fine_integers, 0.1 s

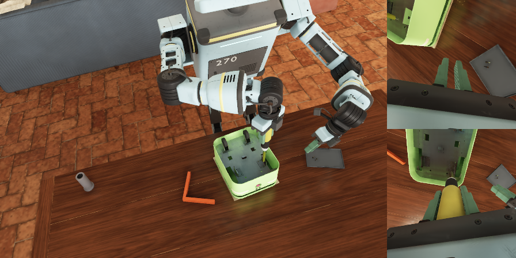R 531 -41 1047, 0 0 -100, -50 87 0, 36. L 537 145 895, -9 -50 -86, -30 84 -45, 14. Base. Camera 1095 -323 1862, -64 5 -77, 23 97 -13
53114,-4064,104687,8140,-30317,6,3566,53715,14508,89538,4010,-28567,7440,1368,0,0,0

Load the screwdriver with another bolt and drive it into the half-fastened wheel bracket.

53090,-4069,104279,8128,-30316,-14,2565,53494,15275,89039,-1,-29829,6865,1368,0,-16,0
